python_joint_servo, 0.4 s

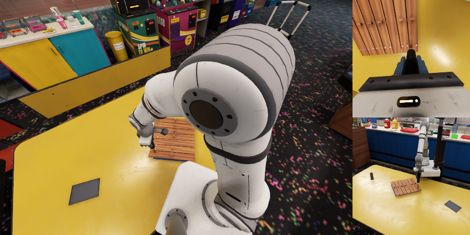R joints -74 20 125 0 35 -34, 173 399 194, 0 0 -100, -95 -31 0, 29. Torso joints 525. Base. Head 22 55. Camera -10 177 785, 53 22 -82, 38 -92 0
arm.servo_j([-1.292, 0.347, 2.182, -0.001, 0.613, -0.595])
arm.gripper.move(0.029)
torso.move(0.525)
base.move(0.000, 0.000, 0.000)
head.move(0.391, 0.959)

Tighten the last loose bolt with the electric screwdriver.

arm.servo_j([-1.290, 0.335, 2.184, -0.001, 0.621, -0.595])
arm.gripper.move(0.000)
base.move(0.000, 0.000, -0.001)
head.move(0.390, 0.958)
